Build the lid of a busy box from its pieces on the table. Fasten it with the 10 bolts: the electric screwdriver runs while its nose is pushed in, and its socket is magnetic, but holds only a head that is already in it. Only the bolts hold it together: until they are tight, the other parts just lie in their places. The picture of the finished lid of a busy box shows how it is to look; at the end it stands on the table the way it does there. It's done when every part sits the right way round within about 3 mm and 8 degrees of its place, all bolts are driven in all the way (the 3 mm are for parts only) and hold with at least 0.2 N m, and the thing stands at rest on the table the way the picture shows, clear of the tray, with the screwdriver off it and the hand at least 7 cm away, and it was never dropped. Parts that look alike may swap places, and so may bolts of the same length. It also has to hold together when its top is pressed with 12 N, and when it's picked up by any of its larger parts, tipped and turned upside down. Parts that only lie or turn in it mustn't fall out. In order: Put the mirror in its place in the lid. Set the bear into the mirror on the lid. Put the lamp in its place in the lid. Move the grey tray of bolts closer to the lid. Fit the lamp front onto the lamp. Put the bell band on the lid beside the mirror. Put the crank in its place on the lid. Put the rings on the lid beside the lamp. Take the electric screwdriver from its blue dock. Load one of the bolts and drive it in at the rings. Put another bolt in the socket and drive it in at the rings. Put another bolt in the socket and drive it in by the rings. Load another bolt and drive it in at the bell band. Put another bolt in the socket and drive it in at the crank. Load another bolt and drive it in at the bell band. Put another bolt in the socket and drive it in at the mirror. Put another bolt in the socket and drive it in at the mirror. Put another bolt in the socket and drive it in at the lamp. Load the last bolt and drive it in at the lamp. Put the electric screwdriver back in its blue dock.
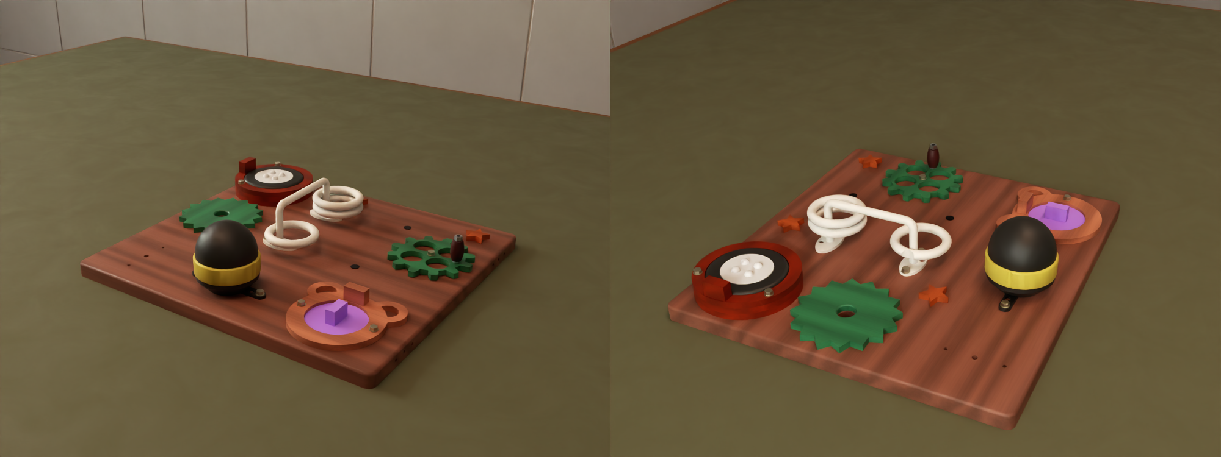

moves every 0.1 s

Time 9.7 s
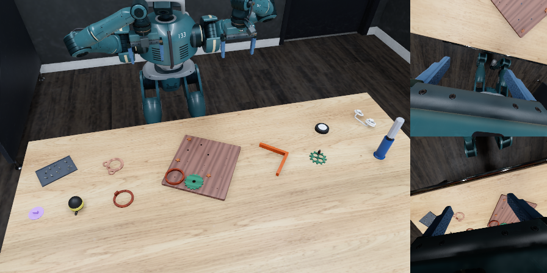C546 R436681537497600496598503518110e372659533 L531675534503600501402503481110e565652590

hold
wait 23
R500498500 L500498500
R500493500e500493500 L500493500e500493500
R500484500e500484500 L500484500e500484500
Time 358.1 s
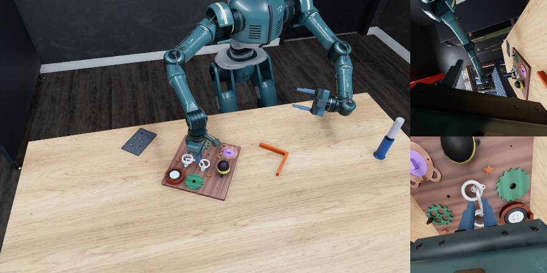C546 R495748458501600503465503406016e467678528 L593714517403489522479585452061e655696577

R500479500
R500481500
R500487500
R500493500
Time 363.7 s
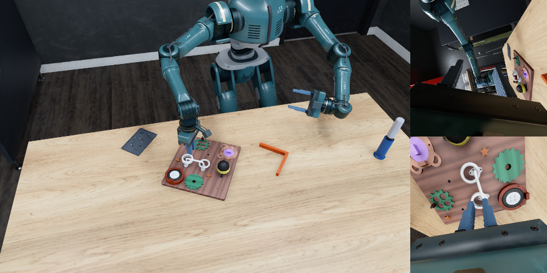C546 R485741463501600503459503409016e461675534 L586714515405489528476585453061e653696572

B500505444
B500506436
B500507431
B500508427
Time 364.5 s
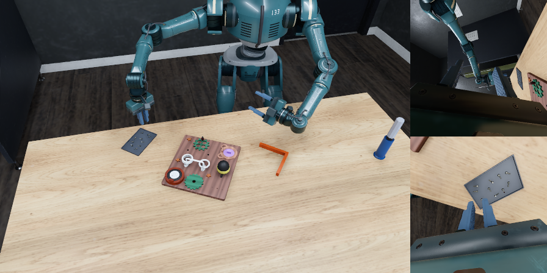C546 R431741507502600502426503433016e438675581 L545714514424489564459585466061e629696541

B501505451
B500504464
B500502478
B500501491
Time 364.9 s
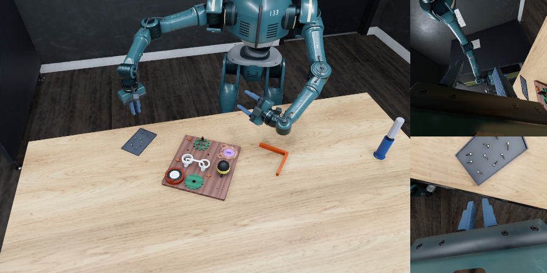C546 R422741520502600502420503440016e435675595 L535714517430489571456585470061e620696533

hold
hold
hold
hold
hold
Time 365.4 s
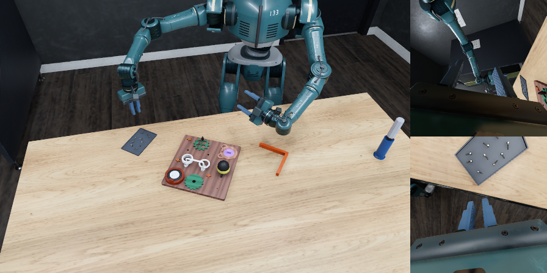C546 R422741520502600502420503440016e435675595 L536714516430489571457585470061e620696533

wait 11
L501500500500500499504
L505500499502500496500
L512499497504499492500
L521498495506498485497
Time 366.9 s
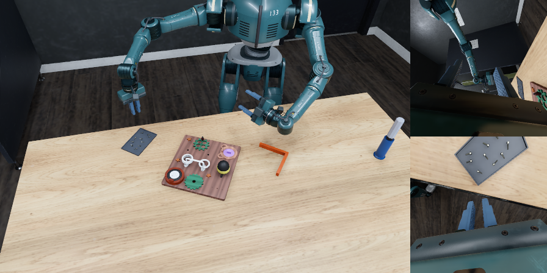C546 R422741520502600502420503440016e435675595 L538714516429491570462588473065e624695533

L529497494508497479500
L535496492510495475500
L538496491512494474500
L539496489513493473500
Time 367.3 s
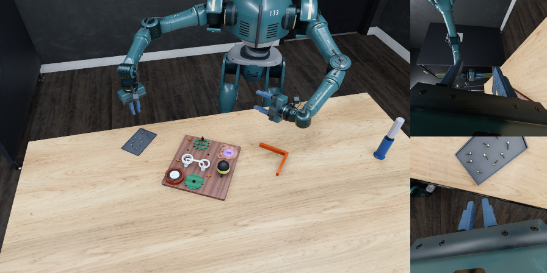C546 R422741520502600502420503440016e435675595 L552713512424508565498599486062e640686533

L538496489513491473500
L540496489513490473500e530470507
L542496489513488474500
L541496489512487475500
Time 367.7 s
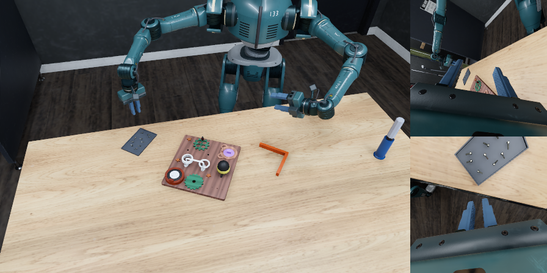C546 R422741520502600502420503440016e435676596 L567712508422525557534594505062e654674536

L540496489512486476500
L540496488513485476500
L540497489513484477500
L541498489513482477500e517478513
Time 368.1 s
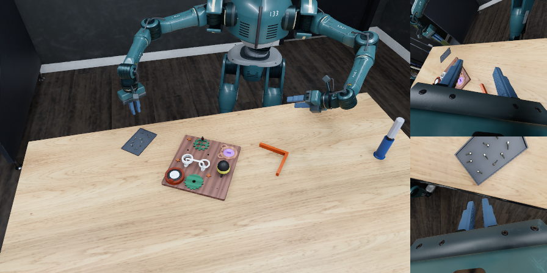C546 R422741520502600502420503440016e435675596 L587711502423546545562570535062e663665542

L541498489512480478500
L540497489511480480500
L542496489511479481500
L543495489511478482500
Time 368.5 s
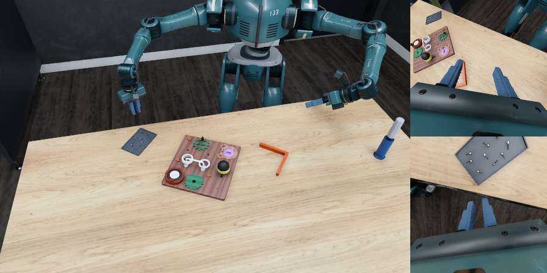C546 R422741520502600502420503440016e435675595 L606710496428563531564541565062e671657548

L543496488511476482500
L542496488510475483500e512495514
L540495488509475484500e513500513
L540495490508474485500
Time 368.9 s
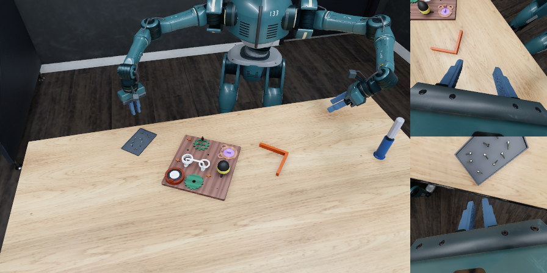C546 R422741520502600502420503440016e435675595 L625709491438576516542515590062e676655554

L542495490508473486500e511498514
L542496491507473487500
L543495489506471488500
L542495489505471490500
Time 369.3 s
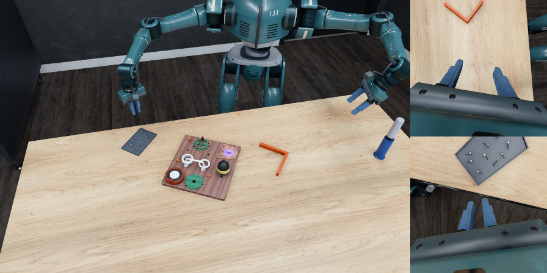C546 R422741520502600502420503440016e435675595 L644707487450587501502500600062e681654560

L541495488504471491500e507501508
L542495487503470491500
L543495488503469492500
L543494488502469494500
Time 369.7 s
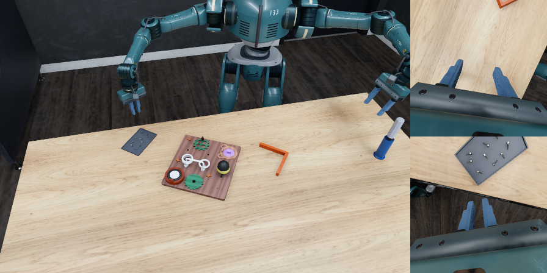C546 R422741520502600502420503440016e435674595 L663705481465593486457497590062e683653563

L542494488500470495500
L541495488499471495500e503503505
L537498490499473496500
L529503492499479498500
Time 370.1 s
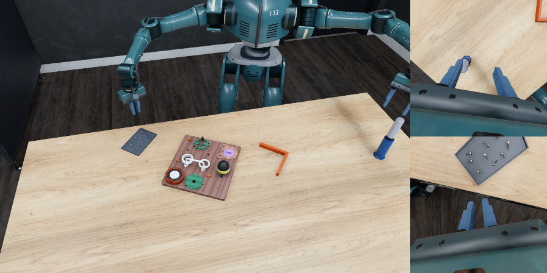C546 R422741520502600502420503440016e435675595 L681703477480594474423501564062e684654565

L521505495498485499500
L512507498499492499500
L505505499
L501503499
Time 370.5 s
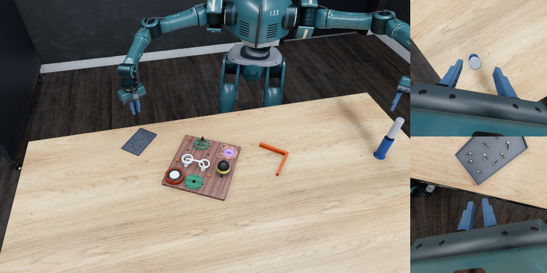C546 R422741520502600502420503440016e435675595 L687705475485594470415503552062e685655566

L500501500500500500500
hold
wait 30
L500503498500499500500
L499507496
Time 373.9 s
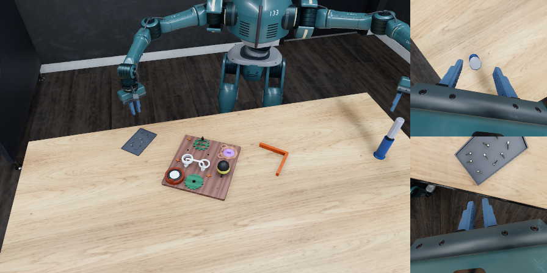C546 R422741520502600502420503440016e435675595 L687706475485594470415503552062e685655565

L498514493500498500500
L498522492500497500500
L499529493
L499534495499498500500
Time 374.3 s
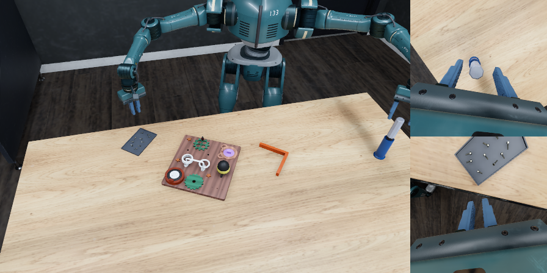C546 R422741520502600502420503440016e435675595 L687715472486594470413503549062e684657563

L499534497
L500530499
L500522500
L500513500
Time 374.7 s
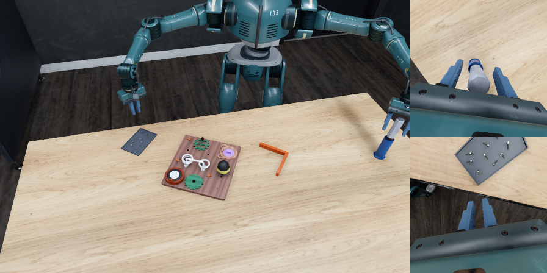C546 R422741520502600502420503440016e435675595 L686727471487594469412503548062e683662562

L499506500
hold
L500500500
L501500500500500500460
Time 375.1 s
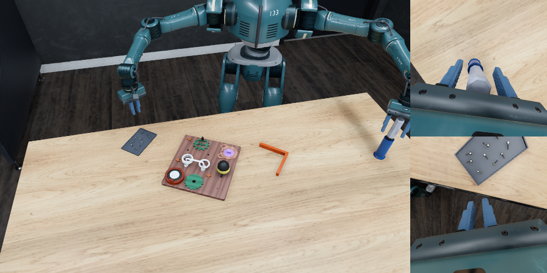C546 R422741520502600502420503440016e435675595 L686729471487594469412504548062e683662561

L500500500500500500460
L500500500500500500460
L500499500500500500460
L500499500500500500460
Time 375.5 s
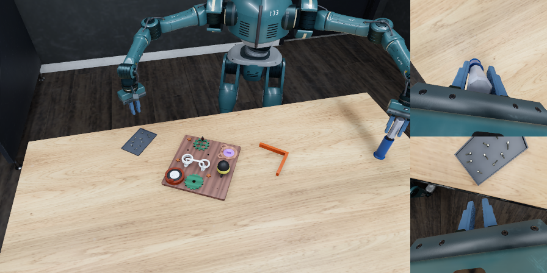C546 R422741520502600502420503440016e435675595 L686729471487594469412504548031e683662561

hold
hold
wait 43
L499497501
L499493501
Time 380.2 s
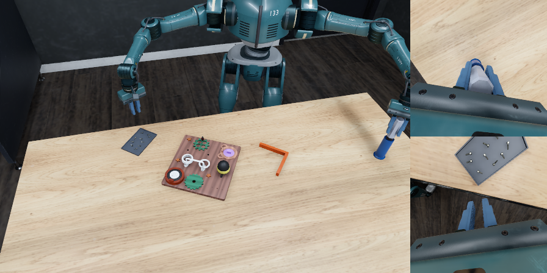C546 R422741520502600502420503440016e435675595 L687729471487594468412504548028e684662562

L500484501
L501474500
L501464500
L501457500
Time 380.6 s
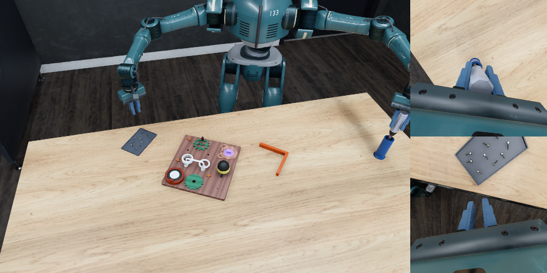C546 R422741520502600502420503440016e435675595 L687719471486594469412503548028e684659562

L500455500e496483499
L498455499
L498458498
L500463499
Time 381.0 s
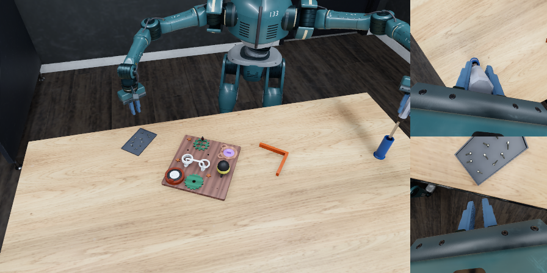C546 R422741520502600502420503440016e435675596 L686699471487594468412504548028e682652562

L500473500
L500482500
L500490500
hold
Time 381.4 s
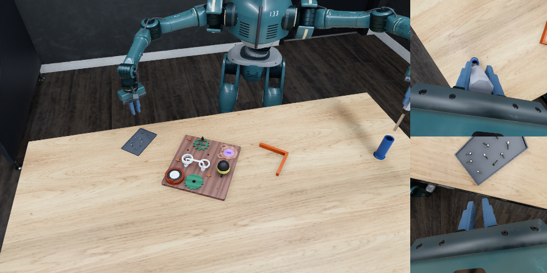C546 R422741520502600502420503440016e435675596 L687691471487594469412504548028e680650561

hold
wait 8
B501499500
B502496500
B503492500
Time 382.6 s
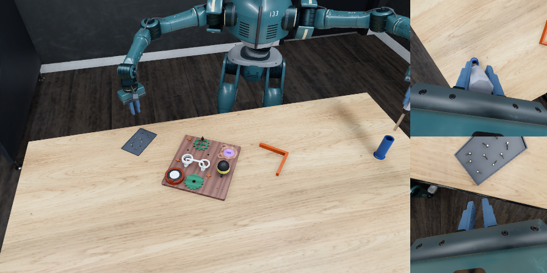C546 R421741520502600502420503440016e434675595 L686691471486594469412503548028e679650560

B504489500
B506486500
B507482500
B509479500
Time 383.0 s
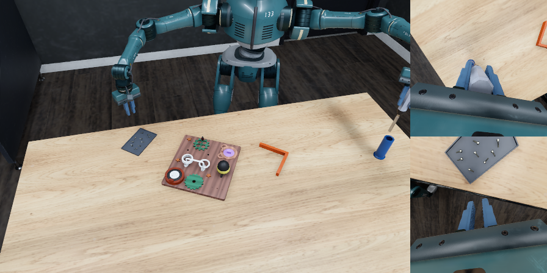C546 R415741518502600502420503440016e428675594 L680691469486594469412503548028e673650559

B510477501
B511474501
B512472500
B513469500
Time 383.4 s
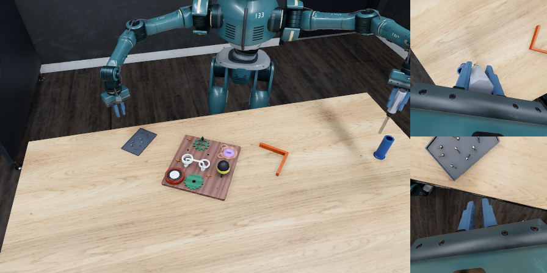C546 R403740515502600502420503440016e416675591 L668691467487594468412504548028e661650556

B513467500
B514465500
B515465500
B516464501
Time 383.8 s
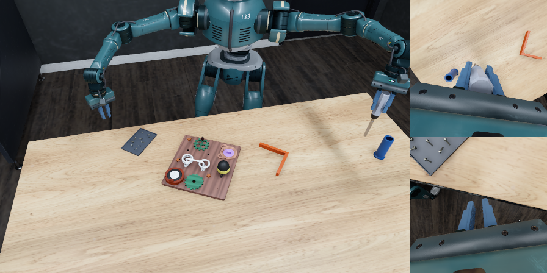C546 R387741511502600502420503440016e401675587 L652691463487594468412504548028e645650552

B516462501
B516461501
B516461500
B516461500
